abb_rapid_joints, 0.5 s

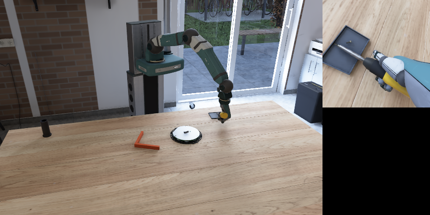R joints -9 66 69 45 -42, 623 73 20, -39 -46 -80, 51 61 -61, 0, tips 65 96 79, 21 37 79, 5 34 75. Torso joints 648. Base. Camera 1623 -928 803, -76 47 -45, 53 85 -1
MoveAbsJ [-8.5,65.7,69.0,45.1,-41.6], vmax, fine, tool0;
g_MoveTo 0.0;
Set_thumb [64.7,96.0,78.8];
Set_index [21.4,37.1,79.2];
Set_middle [4.8,34.3,74.7];
Set_torso [647.7];
Set_base [0.0,0.0,0.0];

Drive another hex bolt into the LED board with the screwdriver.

MoveAbsJ [-8.8,64.8,70.9,43.8,-41.3], vmax, fine, tool0;
Set_thumb [64.6,95.6,79.6];
Set_index [21.7,37.8,70.2];
Set_middle [5.6,37.8,64.8];
